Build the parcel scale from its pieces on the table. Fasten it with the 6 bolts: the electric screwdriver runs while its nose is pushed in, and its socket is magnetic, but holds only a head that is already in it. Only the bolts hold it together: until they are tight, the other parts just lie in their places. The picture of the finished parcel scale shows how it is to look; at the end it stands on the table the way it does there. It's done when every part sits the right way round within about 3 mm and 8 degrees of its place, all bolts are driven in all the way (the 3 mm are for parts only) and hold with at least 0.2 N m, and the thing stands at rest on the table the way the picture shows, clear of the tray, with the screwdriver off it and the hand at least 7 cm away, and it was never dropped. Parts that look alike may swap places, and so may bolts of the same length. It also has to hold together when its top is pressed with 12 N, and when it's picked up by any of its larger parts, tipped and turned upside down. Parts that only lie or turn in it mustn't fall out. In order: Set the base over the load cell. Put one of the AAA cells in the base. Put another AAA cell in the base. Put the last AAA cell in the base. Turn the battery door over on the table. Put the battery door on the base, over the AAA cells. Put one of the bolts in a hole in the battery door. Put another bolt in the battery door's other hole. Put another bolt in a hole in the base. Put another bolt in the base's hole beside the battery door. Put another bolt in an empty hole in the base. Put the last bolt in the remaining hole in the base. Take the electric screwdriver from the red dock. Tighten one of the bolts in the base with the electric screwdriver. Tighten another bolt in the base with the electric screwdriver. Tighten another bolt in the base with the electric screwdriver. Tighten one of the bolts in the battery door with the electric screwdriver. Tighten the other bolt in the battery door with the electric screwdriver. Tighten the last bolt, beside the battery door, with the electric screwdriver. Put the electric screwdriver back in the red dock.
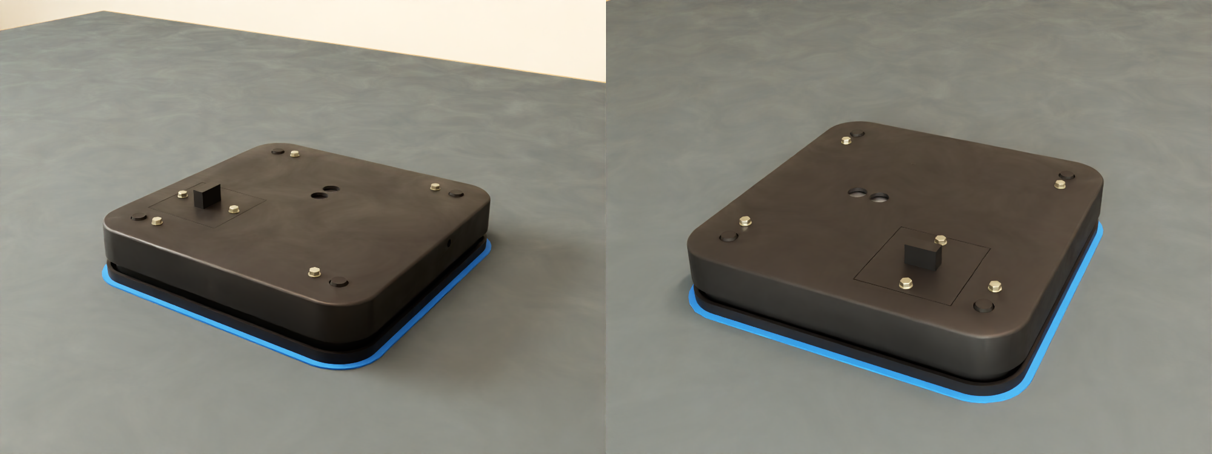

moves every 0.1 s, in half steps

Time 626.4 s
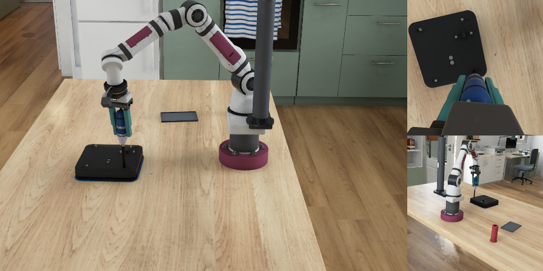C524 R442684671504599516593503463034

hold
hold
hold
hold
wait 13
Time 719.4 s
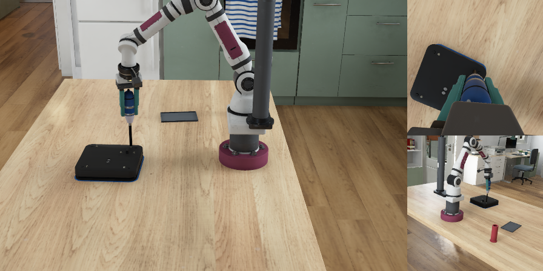C524 R442683710493599513596503528034

R502510498
R500510500
R500510500498500500500
hold
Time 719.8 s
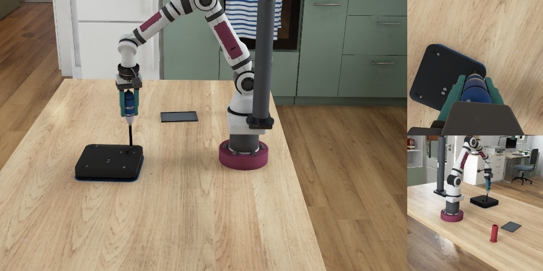C524 R442683710493599513596503528034

hold
hold
hold
hold
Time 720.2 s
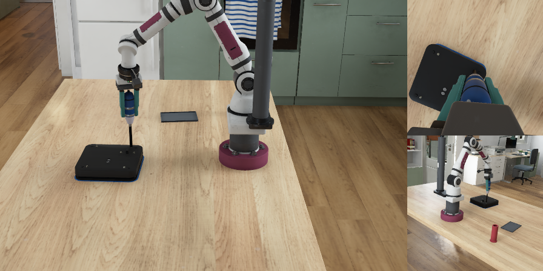C524 R442683710493599513596503528034

hold
R500508500
hold
hold
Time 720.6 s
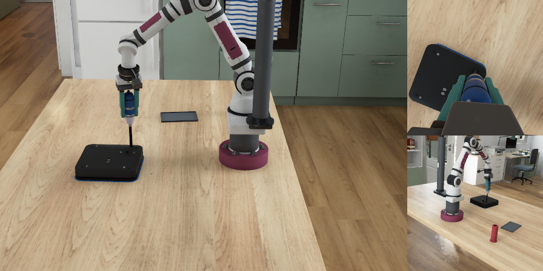C524 R442684710493599513596503528034

hold
hold
hold
hold
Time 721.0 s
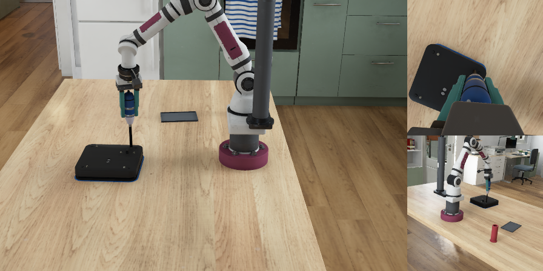C524 R442684710493599513596503528034

R500508500
hold
hold
hold
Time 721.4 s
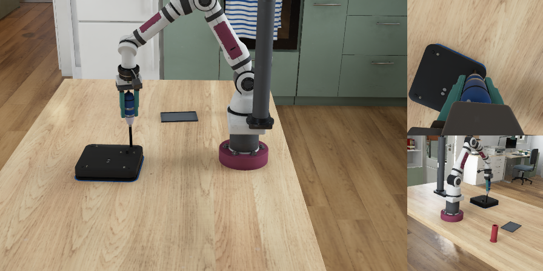C524 R442684710493599513596503528034

hold
hold
R500508500
hold
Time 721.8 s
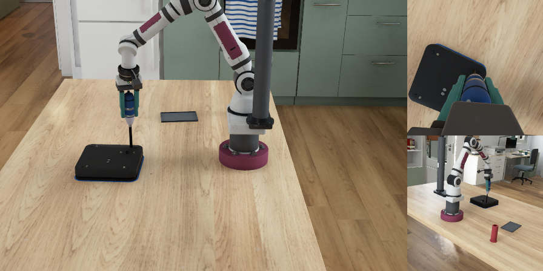C524 R442684710493599513596503528034

hold
hold
hold
hold
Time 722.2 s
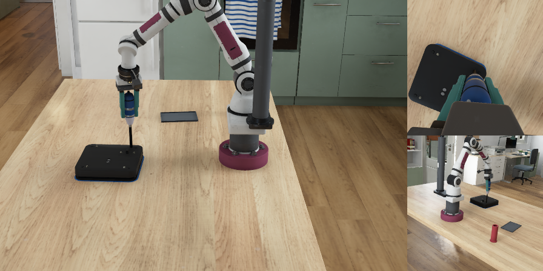C524 R442684710493599513596503528034

hold
hold
R500508500
hold
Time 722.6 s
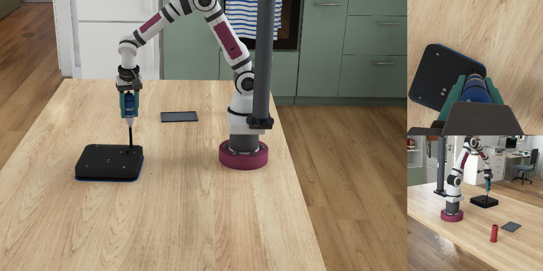C524 R442684710493599513596503528034

hold
hold
hold
hold
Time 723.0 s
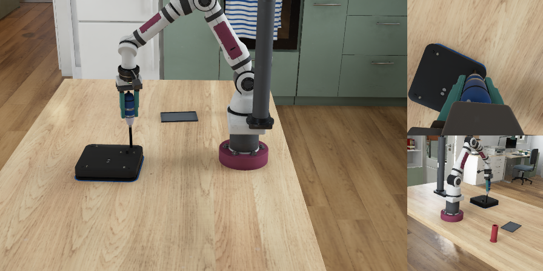C524 R442684710493599513596503528034

hold
hold
hold
hold
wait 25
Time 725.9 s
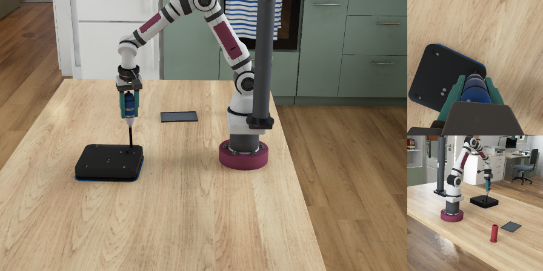C524 R442684710493599513596503528034

hold
hold
hold
hold
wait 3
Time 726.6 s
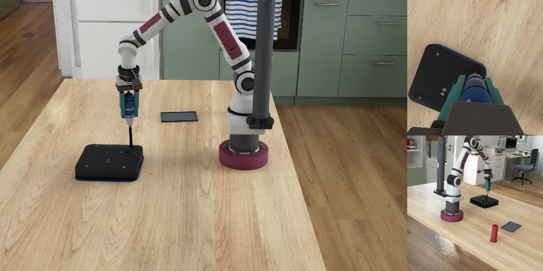C524 R442684710493599513596503528034

hold
hold
hold
hold
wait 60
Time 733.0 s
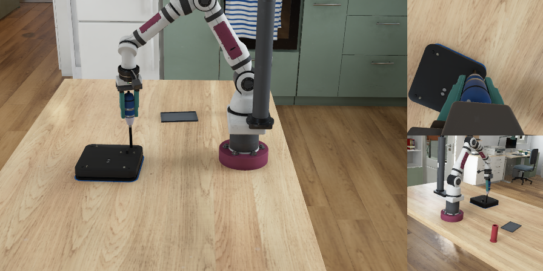C524 R442684710493599513596503528034

hold
hold
hold
hold
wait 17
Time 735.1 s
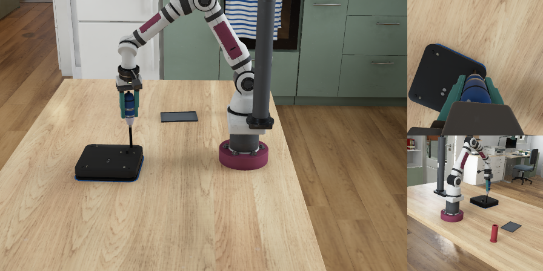C524 R442684710493599513596503528034

hold
hold
hold
hold
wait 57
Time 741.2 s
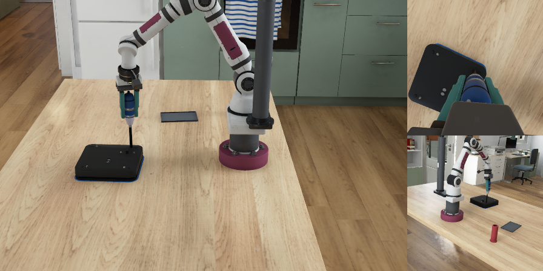C524 R442684710493599513596503528034

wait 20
R500504500
R500502500
R500498500
R500494500
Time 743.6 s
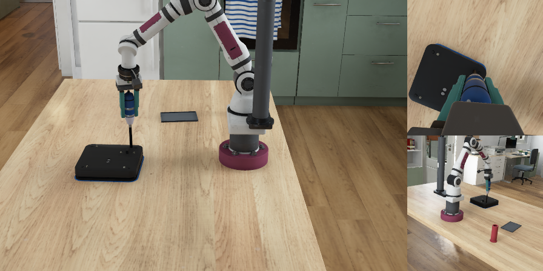C524 R442684710493599513596503528034

R500486500
R500478500
R502468509
R506464522500502500500
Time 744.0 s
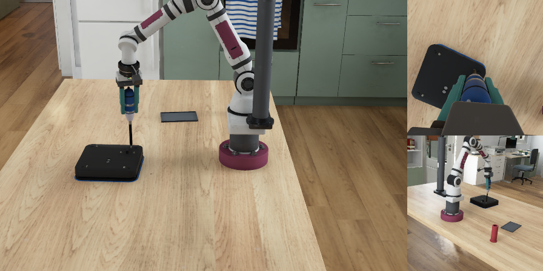C524 R442680711493599512596504528034

R514468542500506500500
R520474561500508500500
R529480579500510500500
R535482591500512498500
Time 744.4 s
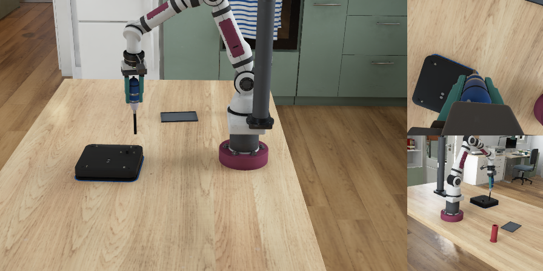C524 R446674722493599511597504523034

R541484598502514498500
R546486597502514498500
R552484594502514498500
R555484593502514498500
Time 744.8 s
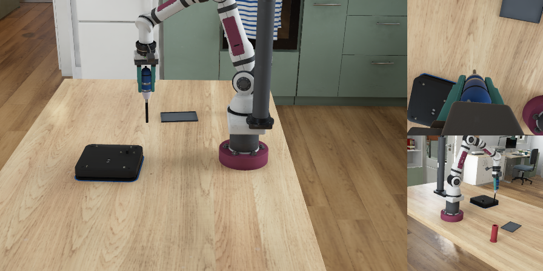C524 R455671742494599511599504514034

R559484590502512498500
R562486586502512498500
R565486584502514498500
R566484585502514498500
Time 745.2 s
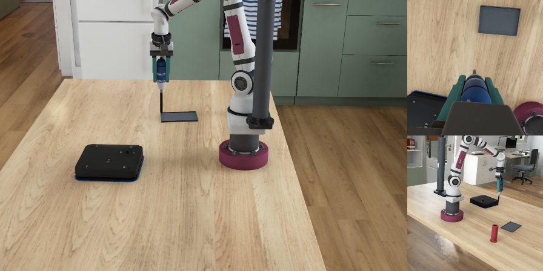C524 R468669760495599512600505505034

R567484581502512498500
R570484579502512498500
R574484576503512496500
R577484575501514496500
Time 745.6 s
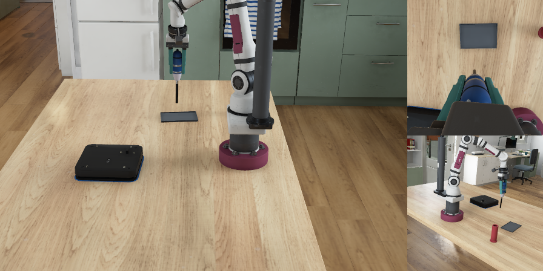C524 R482666776496599513600505496034

R579484571500514498500
R580486567502512498500
R583486564502512498500
R585488562503512496500
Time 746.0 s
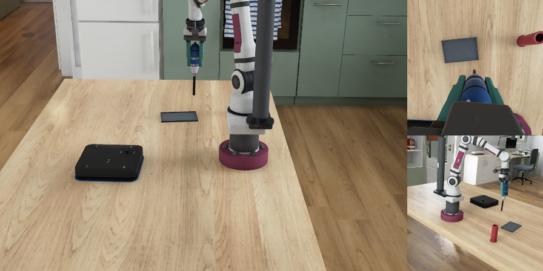C524 R498663790497599513599505487034

R590488559503514496500
R592486558502514498500
R593484554500512498500
R592486551500512498500
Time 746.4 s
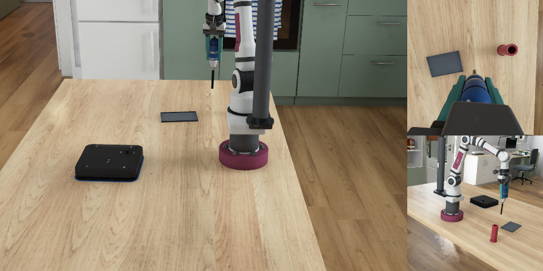C524 R517660801498599513598505478034

R594486548503514496500
R597486544503514496500
R592490537500512498500
R580500528500510498500
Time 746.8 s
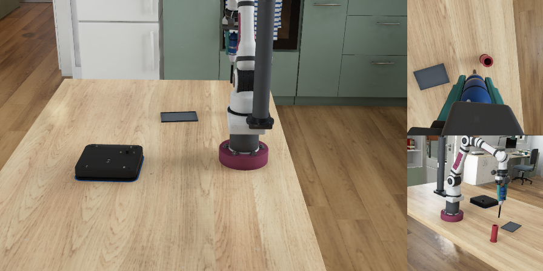C524 R536658810499599514595505470034

R561516521502508498500
R540532512
R521546506500502498500
R510556502
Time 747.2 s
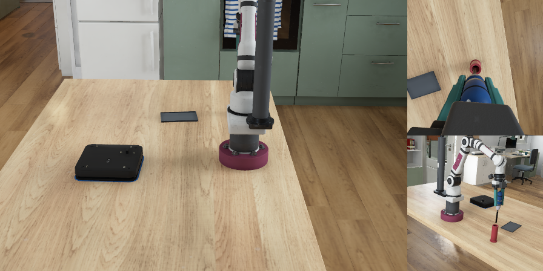C524 R545664813500599514594504466034

R502560500
R500562500
R498560500
R498558500
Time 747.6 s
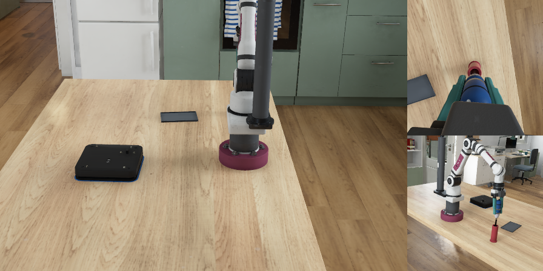C524 R545677813501599514594504466034

R498552498
R498546498
R500538498
R500532500
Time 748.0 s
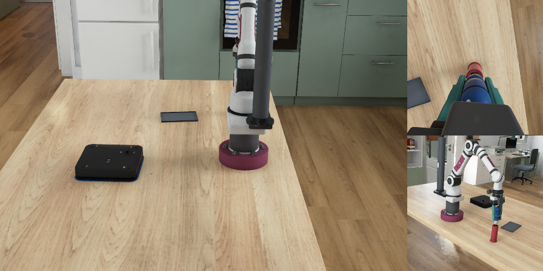C524 R545687813501599514594504466034

R500524500
R500518500
R500512500
R500506500
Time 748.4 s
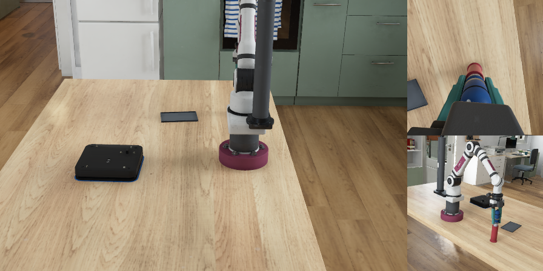C524 R545691813501599514594504466034

R500502500
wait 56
R500502502500500500531
hold
hold
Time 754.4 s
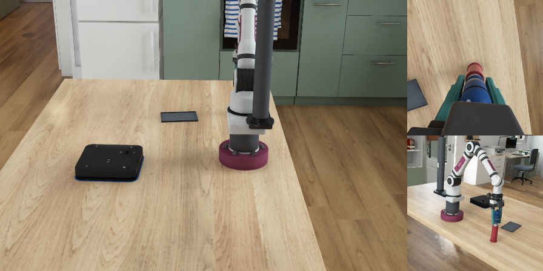C524 R545692813501599514594504466045

hold
hold
hold
hold
R500494500
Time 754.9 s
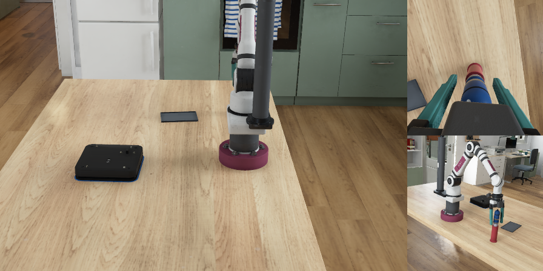C524 R545692813501599514594504466065

R500484500
R500468500
R500450498
R500434500
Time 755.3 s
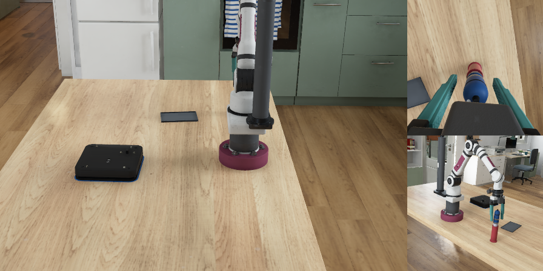C524 R545684813501599515594504466065

R502424500
R502420500
R500418500
R500424502
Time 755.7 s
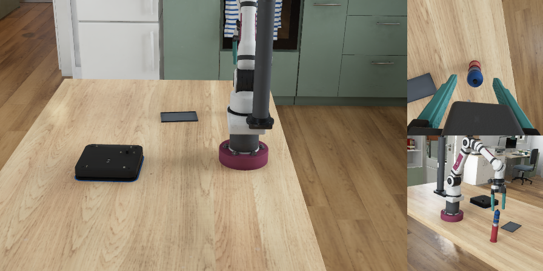C524 R545667813501599515594504466065

R500432502
R500448502
R500464500
R500482500
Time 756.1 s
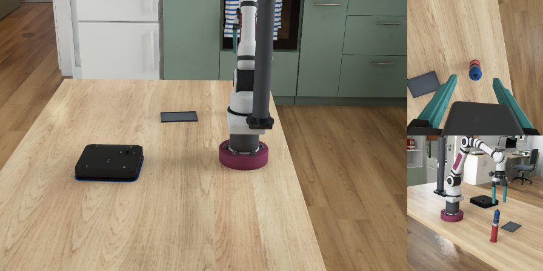C524 R545657813501599514594504466065

hold
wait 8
R500498500
hold
hold
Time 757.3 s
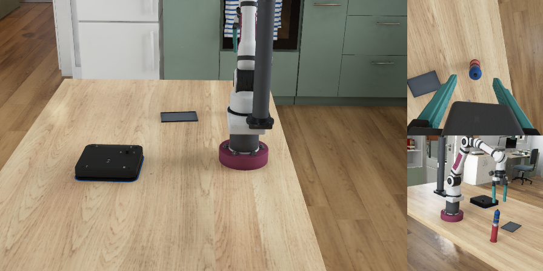C524 R545657813501599514594504466065

hold
hold
hold
hold
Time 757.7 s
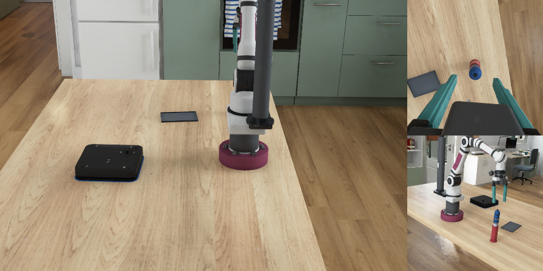C524 R545657813501599514594504466065

hold
hold
hold
hold
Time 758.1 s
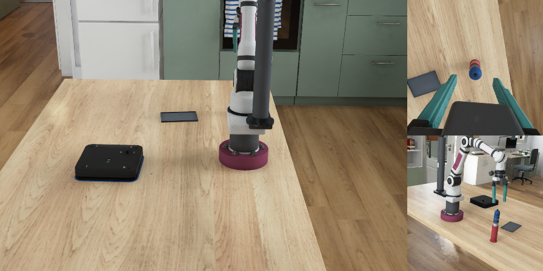C524 R545657813501599514594504466065

done
